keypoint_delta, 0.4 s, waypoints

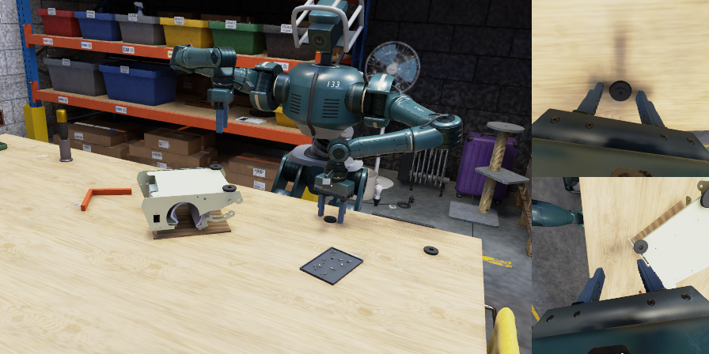R -118 335 1341, 0 100 0, -12 0 -99, 58. L 231 562 1215, 0 100 0, -78 0 63, 58. Base. Camera 579, 2 35 94, 100 -6 0

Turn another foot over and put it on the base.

R500500499500499501500500501 L500506501500500498502500500 B500500500
